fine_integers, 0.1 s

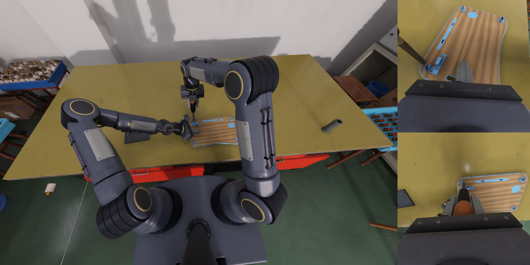R 544 -18 169, 2 0 -100, 1 -100 0, 34. L 458 -38 26, 21 -74 -63, -96 -27 0, 0. Base. Camera 40 -5 718, 51 -5 -86, -9 -100 0
54354,-1824,16930,-31377,-105,-295,3439,45761,-3789,2582,19491,-14865,9231,0,0,0,0

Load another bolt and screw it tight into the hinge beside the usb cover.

54354,-1762,17858,-31381,-108,-281,2408,45686,-3742,2120,19549,-14908,9105,137,-2,5,0
